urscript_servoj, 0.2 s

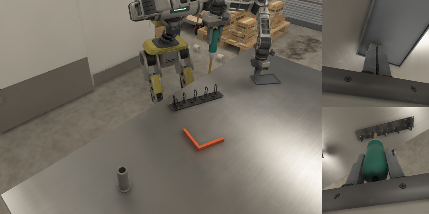R joints 112 9 -87 61 -74 105 55, 500 -30 1105, 0 0 -100, 1 -100 0, 36. L joints 81 67 -105 98 -97 67 115, 418 360 775, 1 -1 -100, 99 -14 1, 2. Torso joints 367. Base. Camera 1400 -678 1590, -72 32 -62, 40 92 0
servoj([1.9518, 0.1497, -1.5209, 1.0686, -1.2895, 1.8375, 0.9601]) # right
rq_move(172) # right
servoj([1.4206, 1.1641, -1.8355, 1.7039, -1.6907, 1.1754, 2.0012]) # left
rq_move(251) # left
set_torso([0.367])
set_base([0.000, 0.000, 0.0000])

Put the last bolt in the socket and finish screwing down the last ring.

servoj([1.9430, 0.0955, -1.5245, 1.0318, -1.2943, 1.8237, 0.9742]) # right
rq_move(195) # right
servoj([1.4284, 1.1670, -1.8299, 1.7070, -1.6853, 1.1870, 1.9989]) # left
rq_move(255) # left
set_base([0.000, 0.000, 0.0001])
